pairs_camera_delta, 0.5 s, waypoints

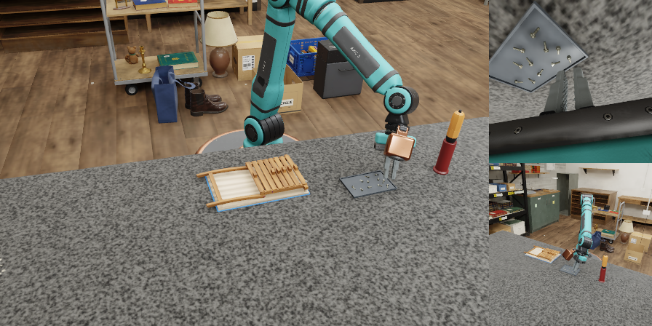R 440 35 1334, -8 97 21, 98 12 -15, 11. Base. Camera 855, 0 -81 -58

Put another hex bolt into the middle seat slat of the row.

position x=+2 y=+21 z=+19 rotation rx=-27.6 ry=-3.2 rz=+4.5 | base forward=+0 left=+0 turn_left=+0.0
